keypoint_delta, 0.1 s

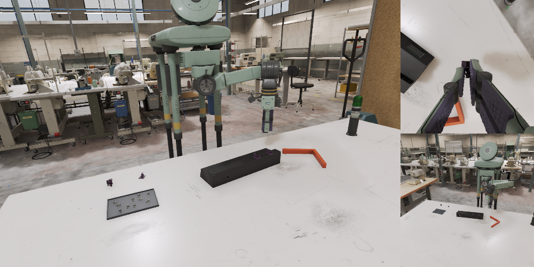R 276 331 943, -1 100 2, 34 -1 94, 7. Base. Camera 429, -2 34 94, 100 6 0

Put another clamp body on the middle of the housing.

R483496471509499502489499496
